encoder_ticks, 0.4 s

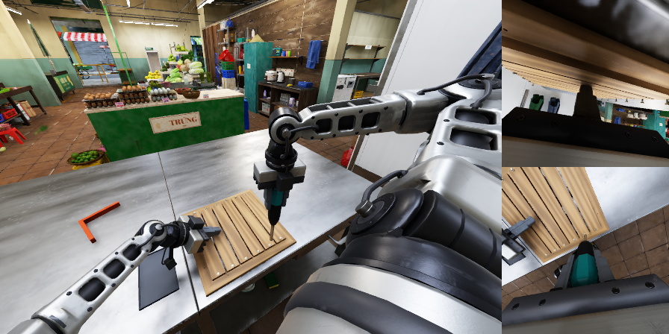R joints 22 104 -22 135 -80 81 -109, 277 -348 970, 1 0 -100, -53 -85 0, 32. L joints 59 -12 -85 43 -70 41 -68, 436 -252 799, -10 -80 -60, 99 -12 0, 0. Torso joints 399. Base. Head -47 33. Camera 101 -65 1293, 57 -61 -54, -73 -68 0
2299,3234,1794,3587,1133,2968,808,32,2714,1907,1079,2537,1253,2518,1278,0,399,0,0,2048,1515,2422

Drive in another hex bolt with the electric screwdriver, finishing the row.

2364,3333,1663,3566,1166,2881,701,0,2713,1904,1077,2530,1252,2520,1276,0,399,0,0,2048,1516,2422
